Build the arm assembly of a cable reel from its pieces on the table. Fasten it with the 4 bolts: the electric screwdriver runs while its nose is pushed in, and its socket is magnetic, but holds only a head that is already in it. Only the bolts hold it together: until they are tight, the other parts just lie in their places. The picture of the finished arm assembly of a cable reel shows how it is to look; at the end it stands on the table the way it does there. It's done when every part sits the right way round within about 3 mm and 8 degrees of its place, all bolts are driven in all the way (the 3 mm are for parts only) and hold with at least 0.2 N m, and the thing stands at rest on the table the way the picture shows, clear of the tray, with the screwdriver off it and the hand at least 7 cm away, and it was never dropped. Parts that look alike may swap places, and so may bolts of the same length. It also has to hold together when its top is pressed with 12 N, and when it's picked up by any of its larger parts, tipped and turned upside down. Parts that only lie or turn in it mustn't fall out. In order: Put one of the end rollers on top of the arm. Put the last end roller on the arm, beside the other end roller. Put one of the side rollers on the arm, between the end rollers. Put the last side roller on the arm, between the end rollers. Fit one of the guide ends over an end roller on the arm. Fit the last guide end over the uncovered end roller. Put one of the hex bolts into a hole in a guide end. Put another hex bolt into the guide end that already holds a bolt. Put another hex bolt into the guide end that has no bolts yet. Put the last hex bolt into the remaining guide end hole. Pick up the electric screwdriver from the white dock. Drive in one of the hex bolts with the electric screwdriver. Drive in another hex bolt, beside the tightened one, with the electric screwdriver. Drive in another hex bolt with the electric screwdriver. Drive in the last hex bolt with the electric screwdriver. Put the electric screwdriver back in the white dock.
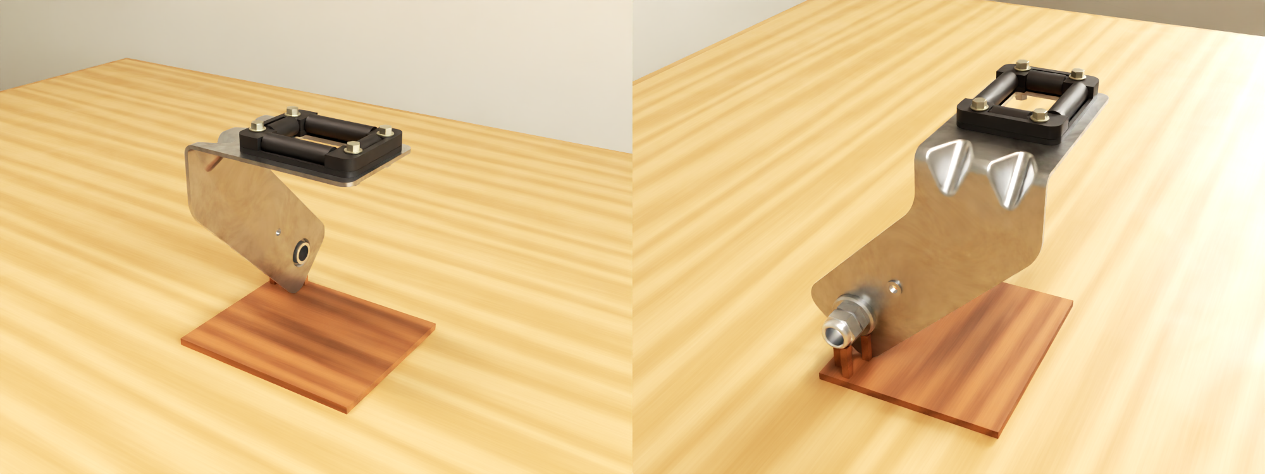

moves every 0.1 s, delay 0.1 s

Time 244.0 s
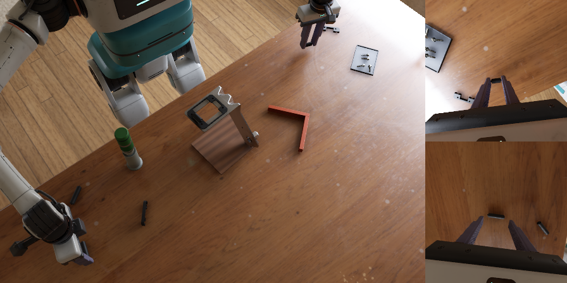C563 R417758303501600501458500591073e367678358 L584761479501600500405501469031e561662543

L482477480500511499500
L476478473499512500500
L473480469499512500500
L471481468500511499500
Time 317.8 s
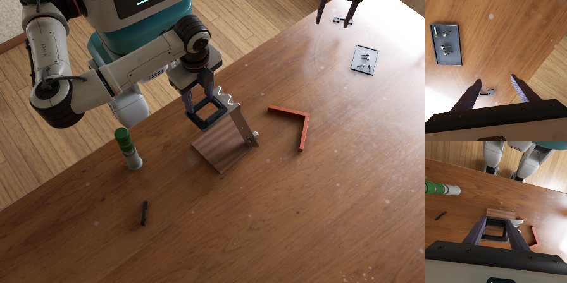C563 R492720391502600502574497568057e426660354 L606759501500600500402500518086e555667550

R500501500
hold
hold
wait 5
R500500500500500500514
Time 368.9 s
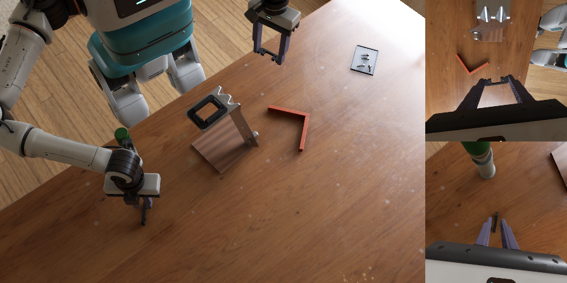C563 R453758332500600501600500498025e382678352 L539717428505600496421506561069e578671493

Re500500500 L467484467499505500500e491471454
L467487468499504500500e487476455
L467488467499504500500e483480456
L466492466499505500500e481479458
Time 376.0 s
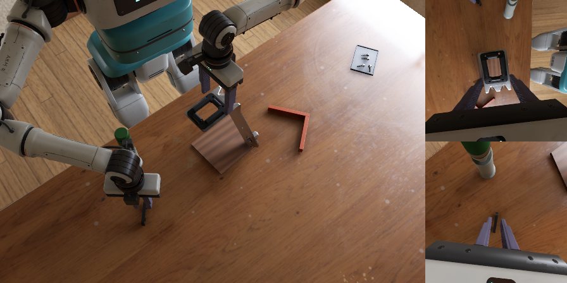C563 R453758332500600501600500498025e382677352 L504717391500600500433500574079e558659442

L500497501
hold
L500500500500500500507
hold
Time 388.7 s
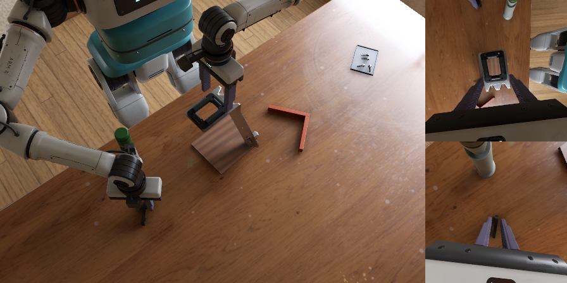C563 R453765333500600501600500498025e383680352 L504715392500600500433500574076e558658442

hold
hold
hold
hold
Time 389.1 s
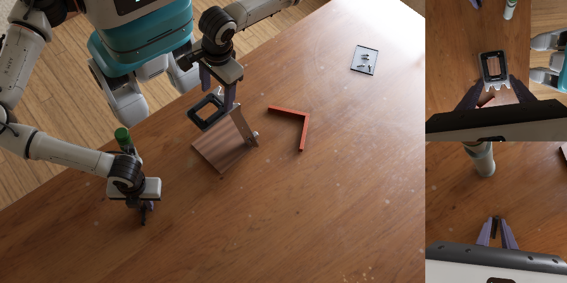C563 R453766333501600501600499498021e383680353 L504715392500600500433500574076e558658442

R500500500500500500496
hold
R500500500500500500496
hold
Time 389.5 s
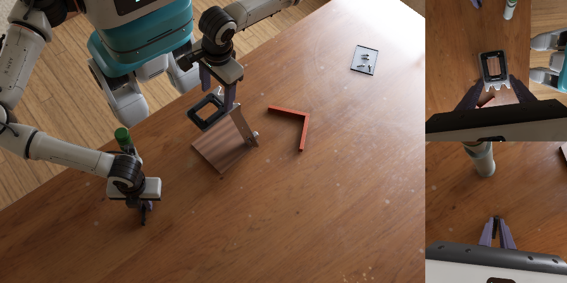C563 R453766333501600501600499498017e383680353 L504715392500600500433500574076e558658442

R500500500500500500497
hold
R500500500500500500497
hold
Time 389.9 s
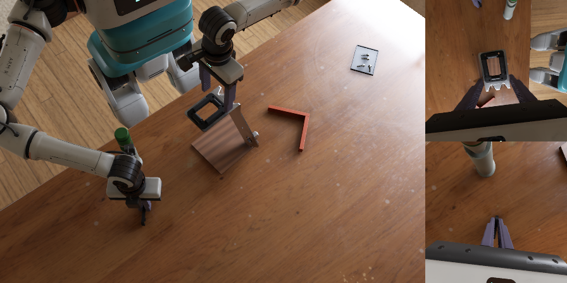C563 R453766333501600501600499498008e383680353 L504715392500600500433500574076e558658442

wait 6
Re497528506
hold
hold
hold
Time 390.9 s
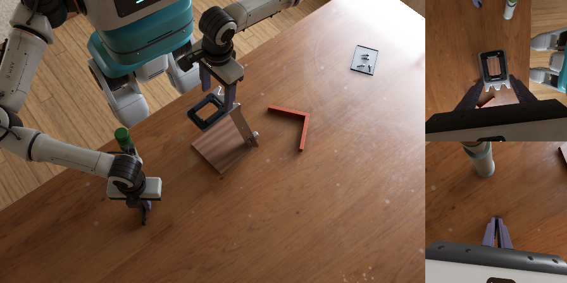C563 R453766333501600501600499498008e382687354 L504715392500600500433500574076e558659442

hold
hold
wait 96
R501498500500497499500
R501496500501493498500
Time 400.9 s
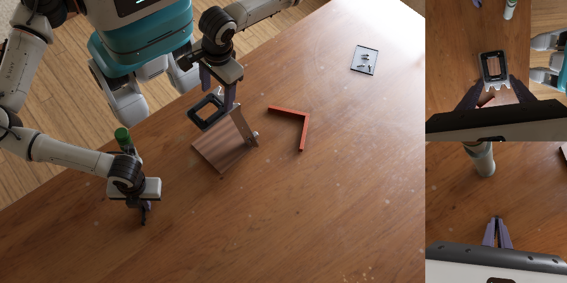C563 R453766333501600501600499498008e382687354 L504715392500600500433500574076e558659442

R501492501502486496500
R502489501503479493500
R503486503503475491500
R504484505503472490500
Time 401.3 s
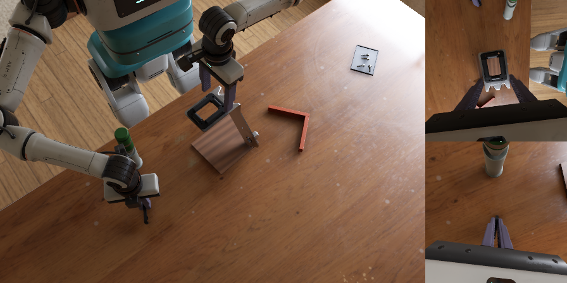C563 R454763333507600504598492519008e379686355 L504715392500600500433500574076e558659442

R507482507502471489500
R511482509501471488500
R513481511500471487500
R515480513499471487500
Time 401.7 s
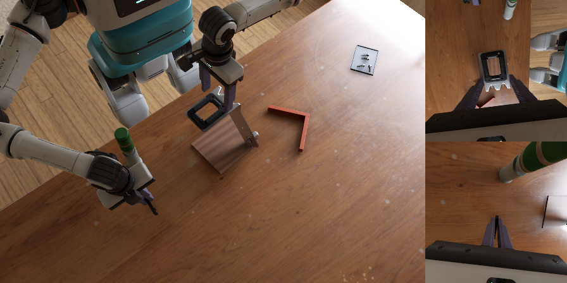C563 R457755336520597513578477557008e374684356 L504715392500600500433500574076e558659442

R515479514498472486500
R516479514497472486500
R516479514496472485500 L499497499500501502500
R516479515496473484500 L499492498500502504500
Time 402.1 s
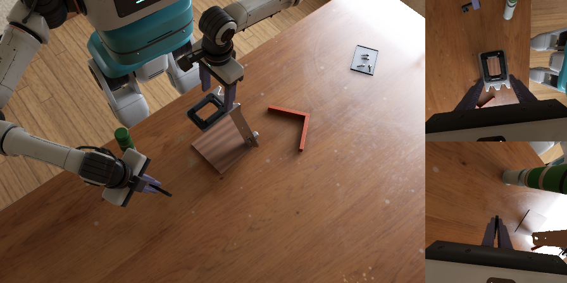C563 R464746342532592521541466585008e372683356 L504715392500600500433500574076e558659442

R515479515495474484500 L497484494500503508500
R516479515493474483500 L494476489500505512510
R516479514493475483500 L492468484500506515500
R515479514492476482500e499499501 L491463479500507517500
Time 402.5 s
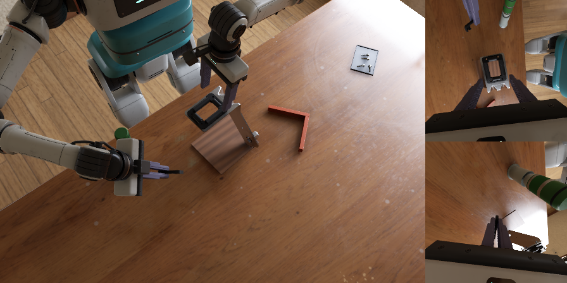C563 R471736349544585529495470595008e371684357 L503708389488599501437492578076e559658443

R515479514491476481500 L491463478500507517500
R514479513490477481500 L492465480499506515500
R514479513490478481500 L494474484499504511500
R514478513489478480500 L497483490499502507500
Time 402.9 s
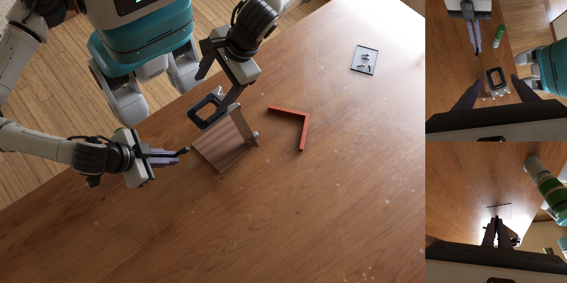C563 R477728354554577535459487590008e370684358 L499694381467594503448479583086e556657440

R515477514488479480500 L499492495499501504500
R515478515488480479500
R516478515487481479500
R515479514486482478500
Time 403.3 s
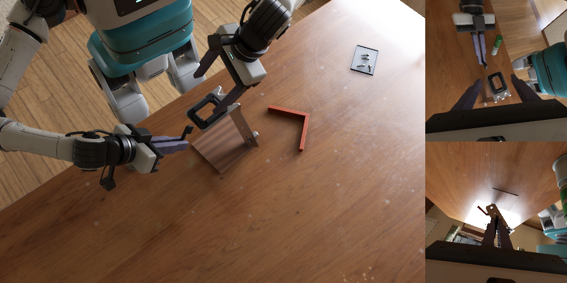C563 R484717361564564543431523569008e371687358 L498688377457590503453475585086e554656438

R514479514486483478500 L500500500
R514478515486484478500
R514478515485484477500
R514477513484486477500
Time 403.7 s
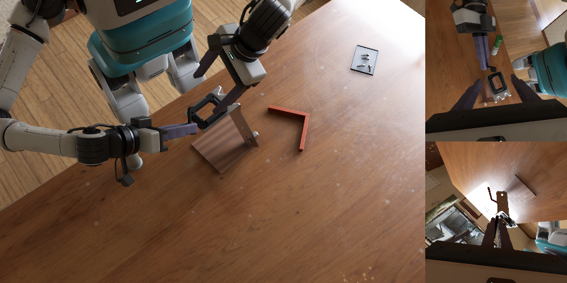C563 R490707367571551548430558542008e373691359 L498688377458591503453475585086e554656439

R513479511484488478500
R512480511486489479500
R510484509489492484500
R506490506493495490500e503503500
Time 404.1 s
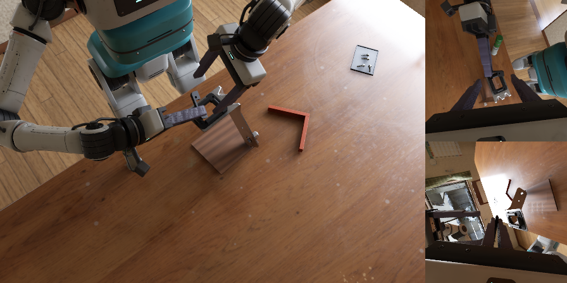C563 R496698373577537552450586512008e376696359 L498688377458591503453475585086e554656439

R503495503497498495500
R501499500499500498500
R500500500
hold
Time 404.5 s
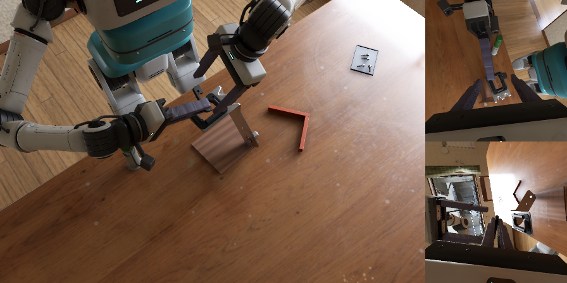C563 R498695374578533553458591504008e377697360 L498688377458591503453475585086e554656439

hold
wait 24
L499502500
L498504500
L497507501501500500500
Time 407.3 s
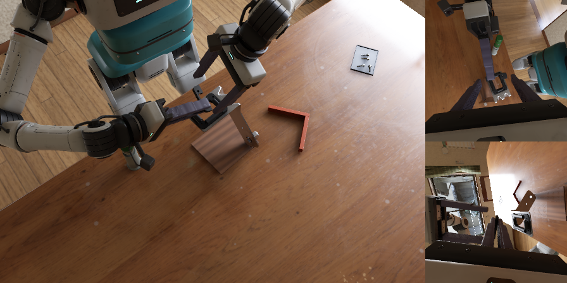C563 R498695375578533553458591504008e377697360 L498688377458591503453475585086e554656439

L496510501
L495512501
L495511501
L497507500
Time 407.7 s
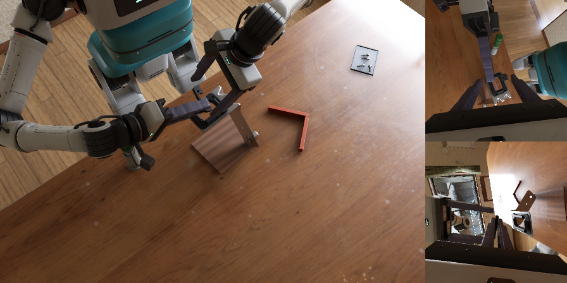C563 R498695374578533553458591504008e377697360 L496692378458591504453475585086e554659438

L498505500500500500496
hold
hold
hold
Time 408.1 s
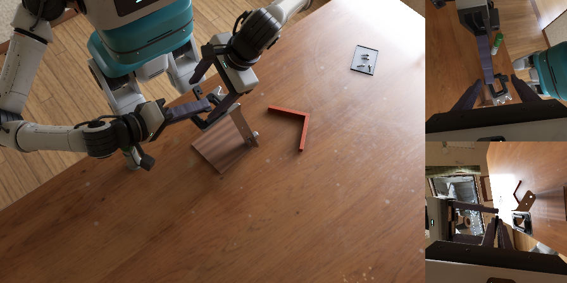C563 R498695374578533553458591504008e377697360 L495695378458591504453475585086e554660438

L500500500500500500496
hold
L500500500500500500496
hold
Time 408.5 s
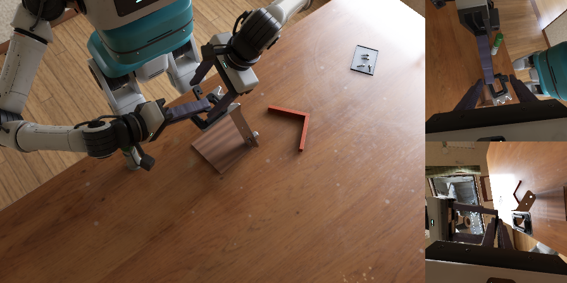C563 R498695374578533553458591504008e377697360 L495695378458591503453475585078e554660438

L500500500500500500496
hold
L500500500500500500496
hold
L500500500500500500496
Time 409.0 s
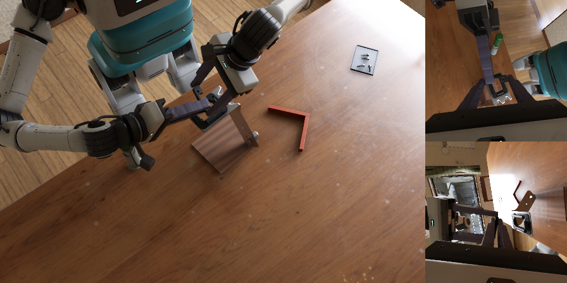C563 R498695374578533553458591504008e377697360 L495695378458591504453475585069e554660438

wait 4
Le498505498
Re500500499
hold
hold
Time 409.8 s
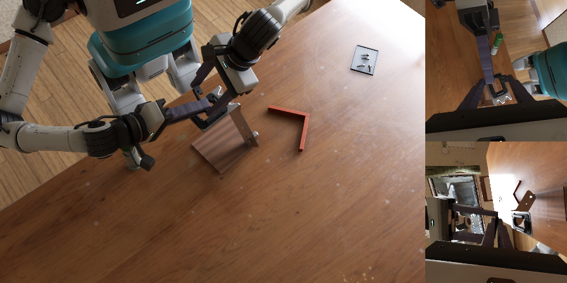C563 R498695374578533553458591504008e377698359 L495694378458591504453475585069e554661438

hold
hold
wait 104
R500500500500500500517
hold
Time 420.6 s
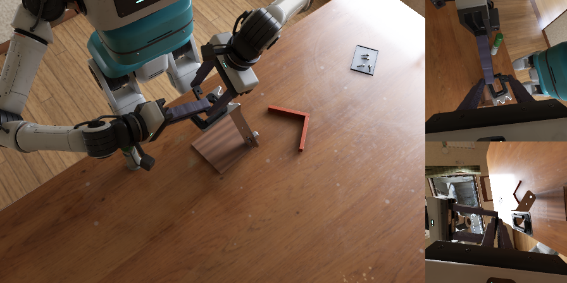C563 R498695374578533553458591504008e377697359 L495695378458591504453475585069e554661438

hold
hold
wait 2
R498499499
R495498496
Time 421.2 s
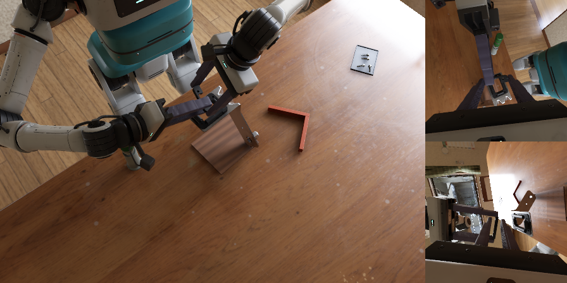C563 R498695374578533553458591504025e377697359 L495695378458591504453475585069e554661438

R490496493
R484493489
R478491485 L500502500501499498500
R473490482 L499507501501498496500
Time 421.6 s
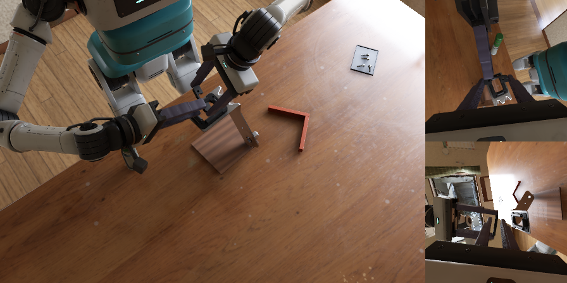C563 R493693371578533553458591504025e374696360 L495695378458591503453475585069e554661438

R469492478 L496514502502497491500
R466495475 L494522503503494486500
R464497474 L494529503503493483500
R466498474 L494532504503492482500
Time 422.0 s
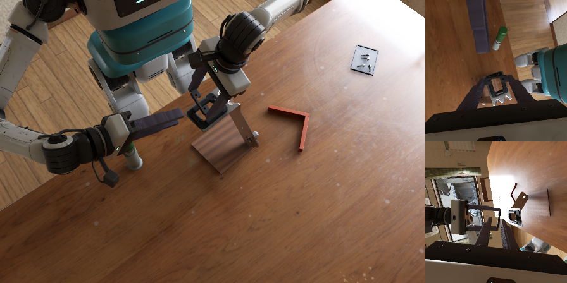C563 R482690363578533552458591504025e366692362 L494699378467594504447478582069e552659436

R473500479 L496529504503493484500
R482500485 L498523502502495489500
R491500492 L499516501501497494500
Re499496499 L499510501500499497500
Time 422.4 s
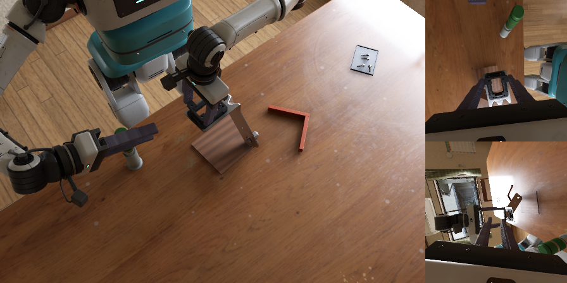C563 R468689353578533552459591504025e361690364 L492712380491599507434489575069e545659431

R500500500 L500505500
hold
hold
hold
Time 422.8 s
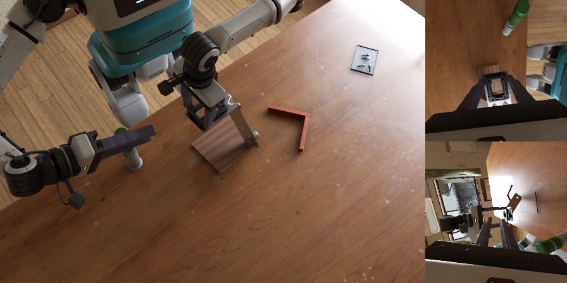C563 R467689352578533553459591504025e361689364 L492716380495600507433491573069e545659431

R500500500
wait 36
L499502499500500501500
L499504499
L499505499
L500504500
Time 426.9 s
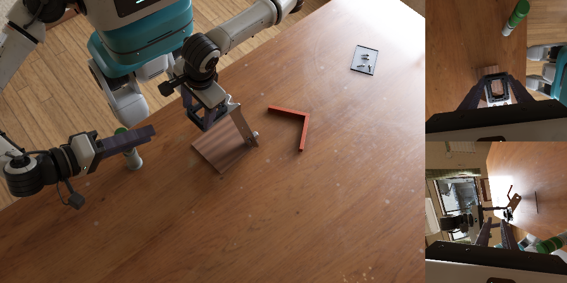C563 R467689352578533553458591504025e361689364 L491717380494600507433491573069e545660431

L499503501
hold
L500502501498500498500
L501503501496500496500
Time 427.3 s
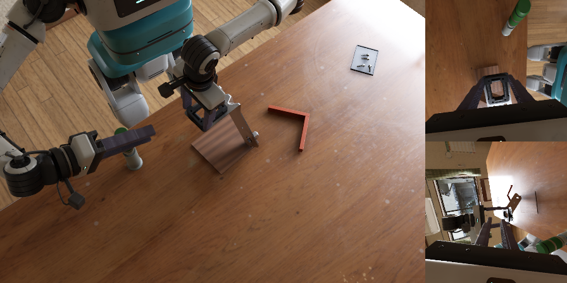C563 R467689352578533553458591504025e361689364 L491718380494600507433491573069e545661431

L501503500495500496500
L500503499496500497500
L500503499
L500504500
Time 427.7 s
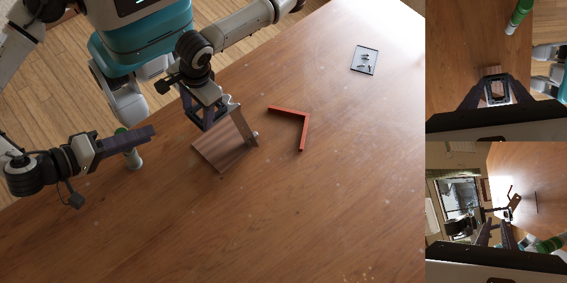C563 R467689352578533553458591504025e361689364 L491719380499600500432499574069e546660431

hold
hold
hold
hold
hold
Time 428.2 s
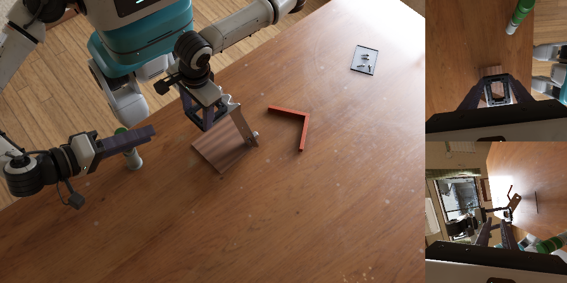C563 R467689352578533553458591504025e361689364 L491720380499600500433500574069e546660431

hold
hold
hold
L500501500500500500514
